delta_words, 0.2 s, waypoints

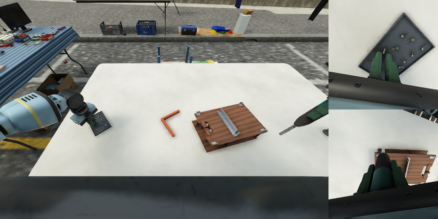R 486 298 224, 0 100 0, -86 0 -50, 33. L -403 577 352, 0 100 0, 39 0 92, 8. Base. Camera 604, 0 78 62, 100 0 0

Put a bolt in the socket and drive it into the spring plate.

R up 1 ccw 1 close 32 L left 1 down 5 cw 1 open 1 B500500500
